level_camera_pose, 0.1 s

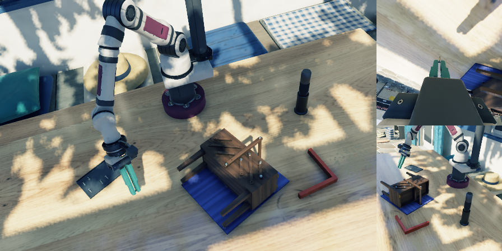R -286 857 530, 15 91 -38, 71 16 68, 6. Camera 947, -11 74 66, 99 14 0
R429714382515591462571516568006

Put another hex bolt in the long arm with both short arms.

R441711379528584454578509562000
